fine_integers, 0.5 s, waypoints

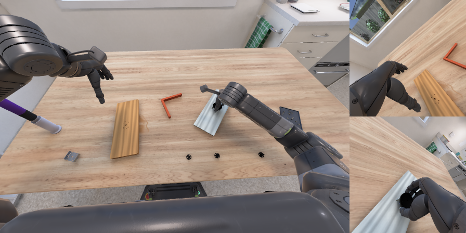R 478 -256 48, 0 0 -100, 89 -45 0, 41, tips 15 18 124, 21 74 126, 4 75 126, -12 67 122, -27 85 110. L 438 225 241, 0 0 -100, -100 -1 0, 96, tips 15 12 123, 21 -106 124, 4 -106 125, -13 -107 122, -28 -104 102. Base. Head -3 53. Camera 110 -4 551, 53 -4 -85, -6 -100 1
47829,-25601,4831,26710,16454,7,4138,1522,1837,12433,2107,7447,12553,359,7504,12555,-1221,6735,12186,-2705,8542,11025,43849,22502,24102,-22294,22121,61,9600,1511,1203,12308,2109,-10569,12422,397,-10624,12529,-1254,-10687,12156,-2816,-10442,10219,0,0,0,-590,9224

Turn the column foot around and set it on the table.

47829,-25601,8031,26703,16449,9,2716,1658,4367,11825,2024,5895,12176,473,6559,12354,-1226,6723,12189,-2789,8893,10882,43834,22509,24111,-22098,22212,-81,9600,1504,1197,12309,2112,-10564,12424,395,-10618,12530,-1257,-10691,12154,-2816,-10436,10223,1,0,0,-592,9224
